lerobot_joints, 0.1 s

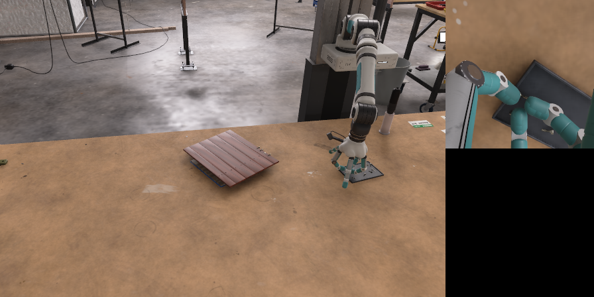R joints 21 72 50 -5 57 -98, 726 -267 20, 0 -7 -100, 17 98 -7, 13, tips 0 -14 131, 111 -36 131, 8 10 133, -11 14 133, -109 -35 133. Torso joints 672. Base. Camera 1743 -894 864, -82 11 -56, 14 99 0
{"j1.pos": 20.5, "j2.pos": 71.6, "j3.pos": 50.3, "j4.pos": -4.8, "j5.pos": 57.0, "j6.pos": -98.5, "grip.pos": 8, "thumb_x.pos": 0.0, "thumb_y.pos": -13.7, "thumb_z.pos": 130.6, "index_x.pos": 110.6, "index_y.pos": -36.0, "index_z.pos": 131.1, "middle_x.pos": 8.4, "middle_y.pos": 9.7, "middle_z.pos": 132.7, "ring_x.pos": -10.8, "ring_y.pos": 13.5, "ring_z.pos": 132.5, "little_x.pos": -108.8, "little_y.pos": -35.4, "little_z.pos": 133.0, "t1.pos": 672.2, "forward.pos": 0.0, "left.pos": 0.0, "turn_left.pos": 0.0}

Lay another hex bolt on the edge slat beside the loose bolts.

{"j1.pos": 20.5, "j2.pos": 71.2, "j3.pos": 50.5, "j4.pos": -4.8, "j5.pos": 57.4, "j6.pos": -98.5, "grip.pos": 10, "thumb_x.pos": 0.0, "thumb_y.pos": -15.2, "thumb_z.pos": 131.5, "index_x.pos": 112.5, "index_y.pos": -36.5, "index_z.pos": 129.3, "middle_x.pos": 9.8, "middle_y.pos": 12.4, "middle_z.pos": 133.1, "ring_x.pos": -10.3, "ring_y.pos": 13.8, "ring_z.pos": 132.6, "little_x.pos": -111.5, "little_y.pos": -36.0, "little_z.pos": 131.0, "t1.pos": 672.2, "forward.pos": 0.0, "left.pos": -0.1, "turn_left.pos": 0.0}
